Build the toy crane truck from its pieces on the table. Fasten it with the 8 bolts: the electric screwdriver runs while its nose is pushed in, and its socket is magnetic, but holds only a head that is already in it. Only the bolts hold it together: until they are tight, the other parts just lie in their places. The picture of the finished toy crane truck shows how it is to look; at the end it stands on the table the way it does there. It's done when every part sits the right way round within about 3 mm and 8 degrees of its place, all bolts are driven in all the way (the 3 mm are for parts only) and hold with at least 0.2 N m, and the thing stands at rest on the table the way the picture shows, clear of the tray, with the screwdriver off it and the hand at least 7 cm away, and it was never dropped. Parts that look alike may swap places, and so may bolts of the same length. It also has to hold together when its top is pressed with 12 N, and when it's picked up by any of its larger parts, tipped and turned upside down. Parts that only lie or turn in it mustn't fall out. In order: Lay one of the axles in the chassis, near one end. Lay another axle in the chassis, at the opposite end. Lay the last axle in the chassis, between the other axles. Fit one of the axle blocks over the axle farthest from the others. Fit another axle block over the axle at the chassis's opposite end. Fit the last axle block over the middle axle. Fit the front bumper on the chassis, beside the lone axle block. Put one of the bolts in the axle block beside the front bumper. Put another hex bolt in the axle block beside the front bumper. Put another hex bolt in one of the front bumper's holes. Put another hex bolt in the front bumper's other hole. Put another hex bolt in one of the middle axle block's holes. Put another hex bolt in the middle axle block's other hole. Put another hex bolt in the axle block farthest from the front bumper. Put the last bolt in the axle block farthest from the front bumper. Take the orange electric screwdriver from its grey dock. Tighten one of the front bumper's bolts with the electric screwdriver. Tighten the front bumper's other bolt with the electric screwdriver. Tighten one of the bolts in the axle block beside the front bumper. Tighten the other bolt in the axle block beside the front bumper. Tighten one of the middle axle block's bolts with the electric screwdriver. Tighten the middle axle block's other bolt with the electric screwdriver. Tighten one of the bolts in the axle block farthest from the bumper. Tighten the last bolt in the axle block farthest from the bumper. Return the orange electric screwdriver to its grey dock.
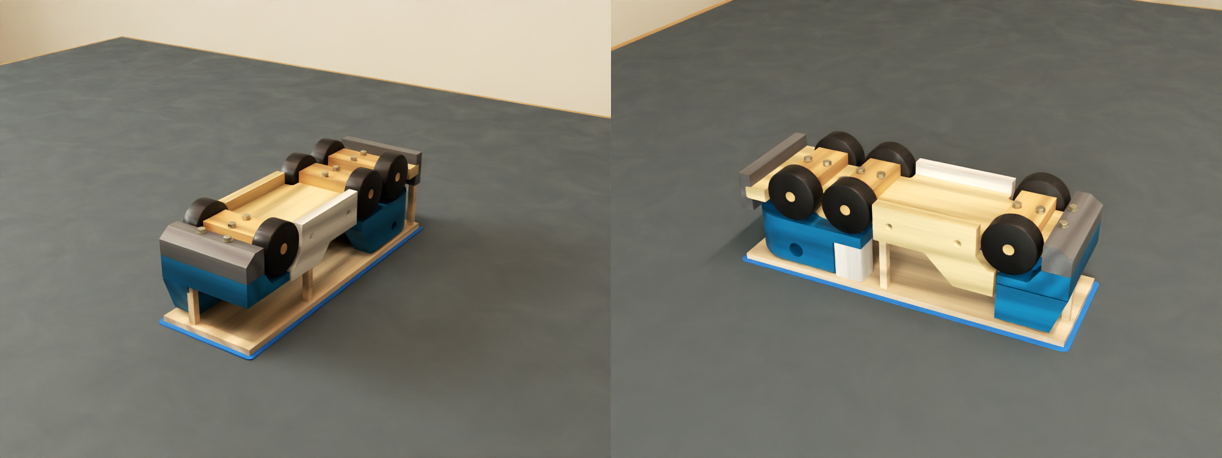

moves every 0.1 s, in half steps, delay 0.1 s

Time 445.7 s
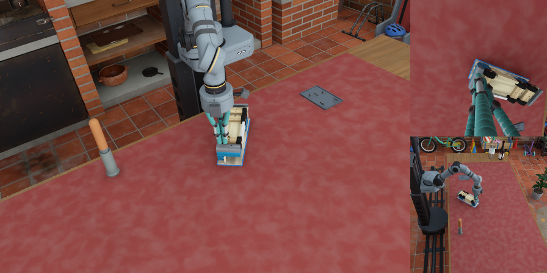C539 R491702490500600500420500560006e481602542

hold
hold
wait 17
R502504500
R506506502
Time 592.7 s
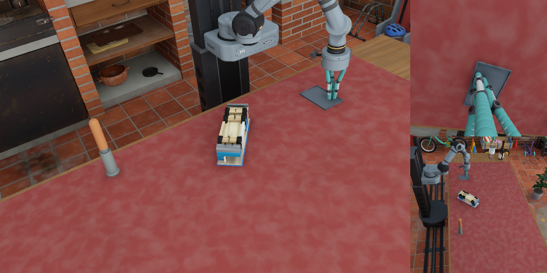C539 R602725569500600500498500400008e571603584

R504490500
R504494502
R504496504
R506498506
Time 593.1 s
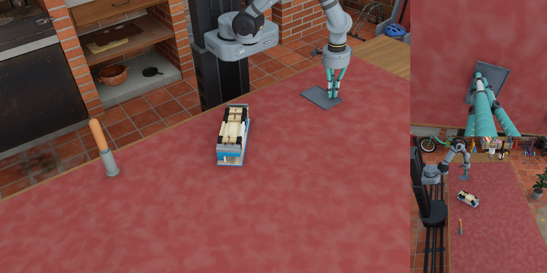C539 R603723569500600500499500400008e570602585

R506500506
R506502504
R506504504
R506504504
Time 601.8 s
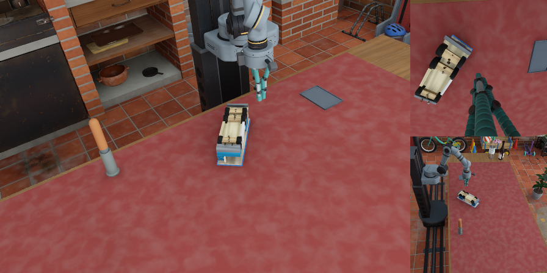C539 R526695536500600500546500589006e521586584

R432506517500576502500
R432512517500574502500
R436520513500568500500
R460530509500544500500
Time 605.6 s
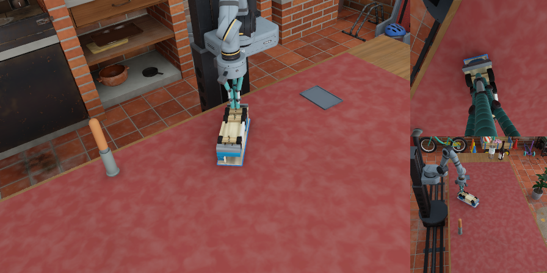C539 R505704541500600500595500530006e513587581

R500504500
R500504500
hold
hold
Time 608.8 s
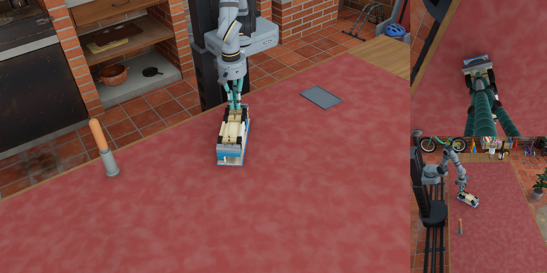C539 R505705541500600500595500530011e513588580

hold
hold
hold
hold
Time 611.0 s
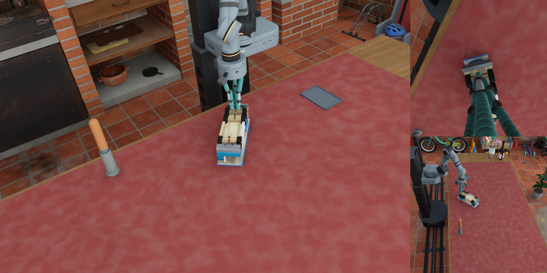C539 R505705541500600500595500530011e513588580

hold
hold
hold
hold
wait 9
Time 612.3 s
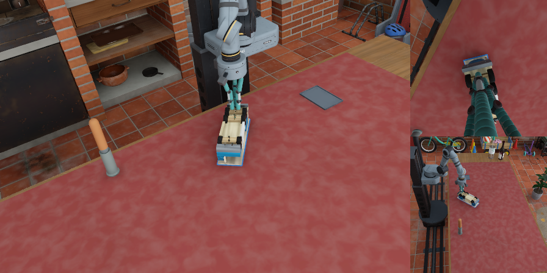C539 R505705541500600500595500530011e513588580

hold
hold
hold
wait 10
R500492500
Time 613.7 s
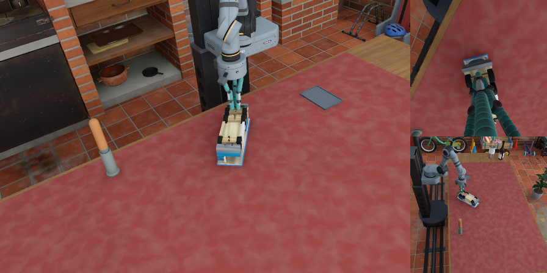C539 R505705541500600500595500530011e513588580

R500474500
R500456500
R500442500
R500442500e497488538
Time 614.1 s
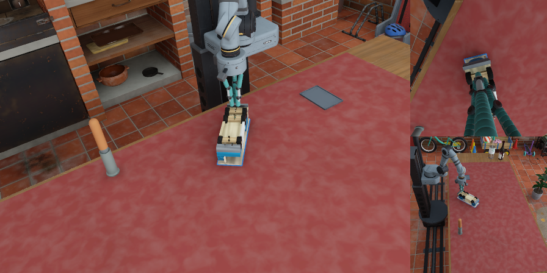C539 R505699541500600500596500530011e514586584

R500454500
R500472500
hold
R500498500
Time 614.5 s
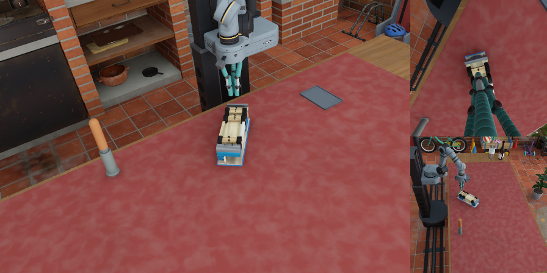C539 R505689541500600500596500530011e514584590

hold
hold
hold
hold
hold
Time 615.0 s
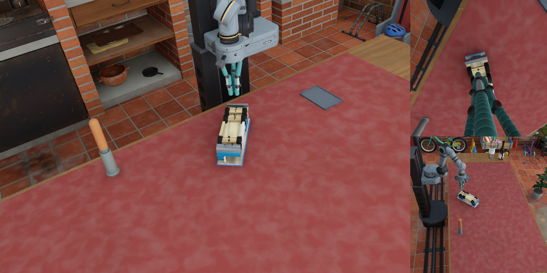C539 R505689541500600500596500530011e514584590

B500495500
B500487500
B500477500
B501467500
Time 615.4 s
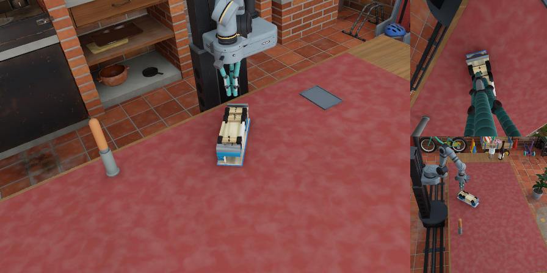C539 R502689540499600500595500530011e512584589

B502458500
B501450500
B501444500
B502439500
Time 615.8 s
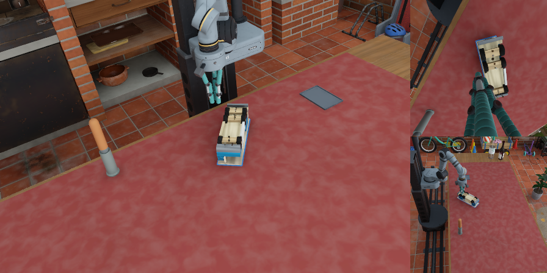C539 R485689530500600500595500530011e496584581

B502436500
B501434500
R500500500 B501433500
B502434501
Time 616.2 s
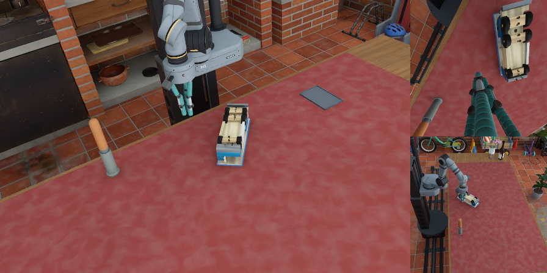C539 R460689516500600500596500530011e472584568

B502437501
B502441500
B501447500
B501453500
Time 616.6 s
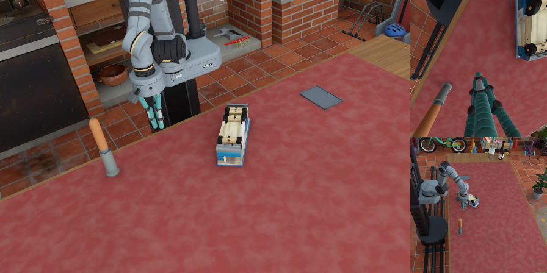C539 R436689503500600500595500530011e447584554

B501461500
B500469500
B501479500
B501489500
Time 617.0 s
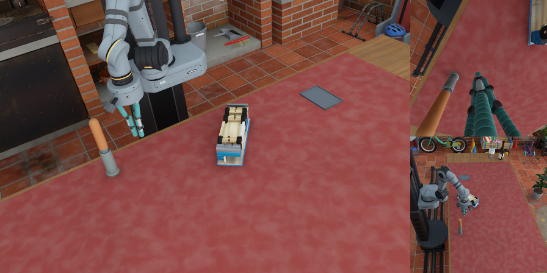C539 R421689495500600500595500530011e431584545

hold
hold
hold
hold
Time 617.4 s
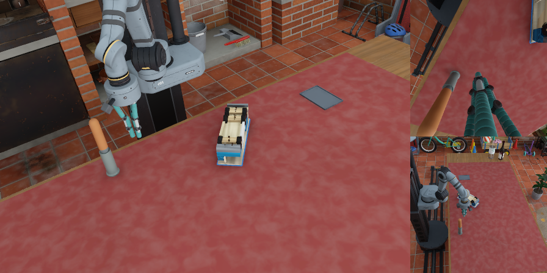C539 R421689495500600500595500530011e429584544

hold
hold
hold
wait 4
R498484500
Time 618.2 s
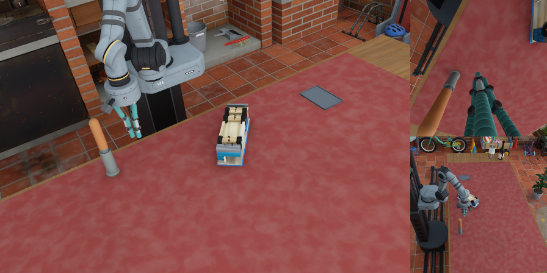C539 R420689495500600500595500530011e429584544

R494460500
R490434500
R486414500500500500509
R474410499
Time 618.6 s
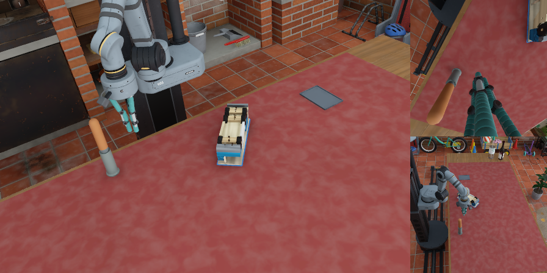C539 R419681494500600500595500530011e429583548

R456418497502500500521
R440442497
R432468499502500500517
R430488499
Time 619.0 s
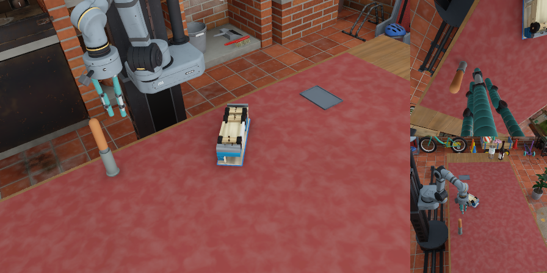C539 R410663494500600500595500530033e425583551

R432498499502500500515
R436502499
R444502499
R462500501
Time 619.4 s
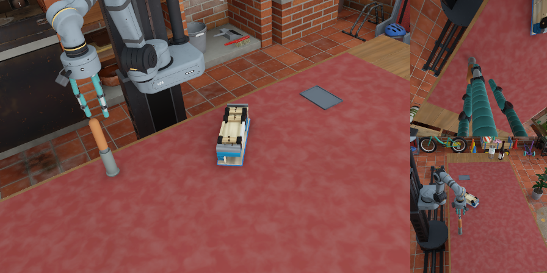C539 R396662494500600501595500530053e418584548

R484500500
hold
hold
hold
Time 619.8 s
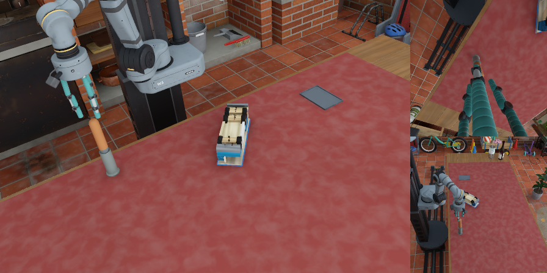C539 R391662494500600501595500530054e415584547

hold
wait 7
R500506498
R498520490
R496530486
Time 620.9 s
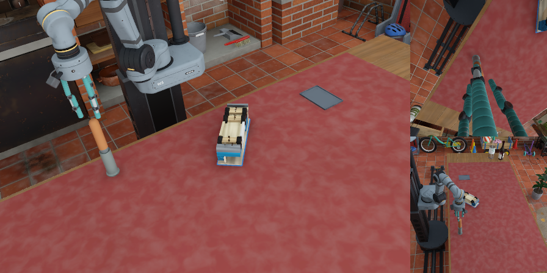C539 R391662494500600501595500530054e415584547

R496534490
R498540498
R498552502
R500568502498500500500
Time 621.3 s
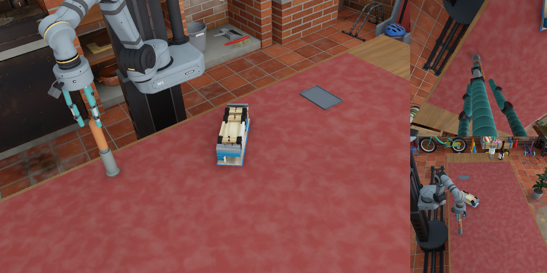C539 R390670492500600501595500530054e415585543

R500582500
R500584500
R500570502
R500550502
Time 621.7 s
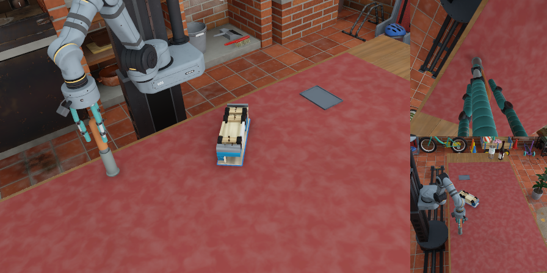C539 R390687492500600501595500530054e413586538

R500532502
R500520500
R500510498
R498504500
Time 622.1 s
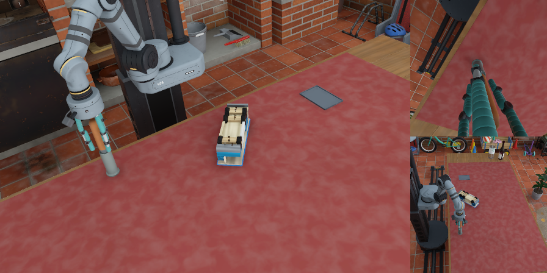C539 R390696492500600501595500530054e412588535

hold
R500500500
R500500500500500500460
R500500500500500500460
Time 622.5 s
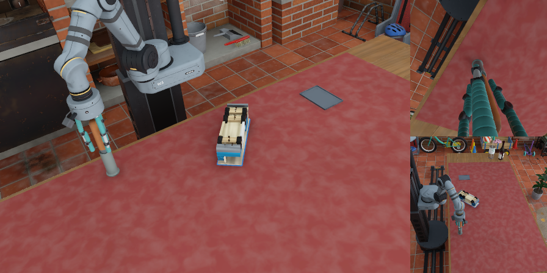C539 R390696492500600500595500530054e412588535

R500500500500500500460
R500500500500500500460
R500500500500500500462
hold
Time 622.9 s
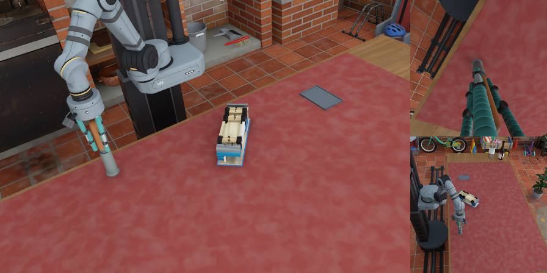C539 R390696492500600500595500530033e412588535

hold
hold
hold
hold
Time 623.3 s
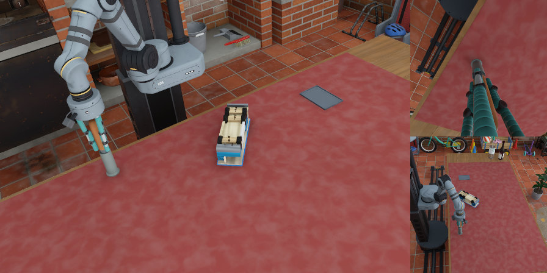C539 R390696492500600500595500530032e412588535

hold
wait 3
R496488504e494496508
R496464504
R496440504
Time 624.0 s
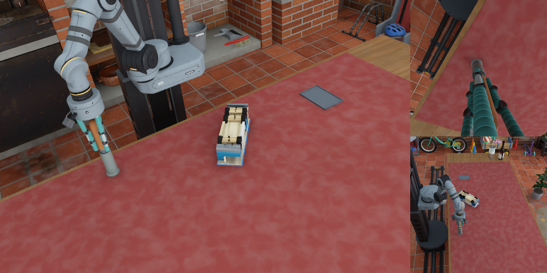C539 R390696492500600500595500530032e411588535

R500418502
R502410500
R502408498
R502416498
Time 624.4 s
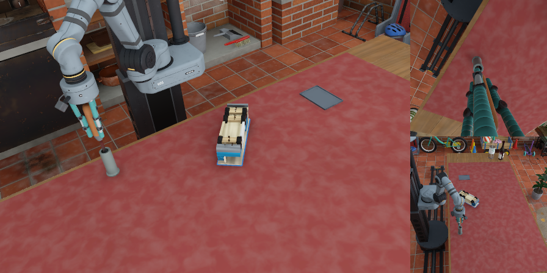C539 R390679493500600500595500530032e414585543

R500432498
R500454498
R500478498
hold
